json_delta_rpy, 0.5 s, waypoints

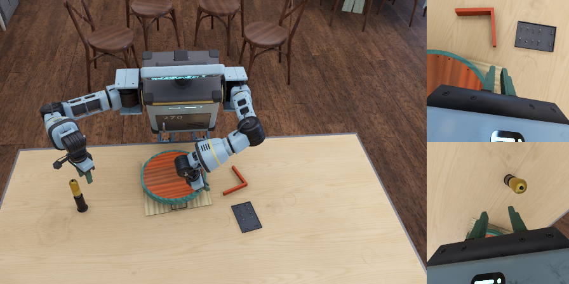R 456 -414 247, -1 0 -100, -71 -71 0, 44. L 446 86 123, -13 47 -87, 99 15 -7, 13. Base. Camera 1505 -17 1495, -70 8 -71, 9 100 3

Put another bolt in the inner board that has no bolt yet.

{"right": {"position": {"x": 0.1, "y": -0.1, "z": 0.0}}, "left": {"position": {"x": 53.5, "y": 120.0, "z": -39.3}, "rotation": {"roll": 19.4, "pitch": -0.6, "yaw": 2.3}}, "base": {"forward": -0.1, "left": 0.2, "turn_left": 0.0}}
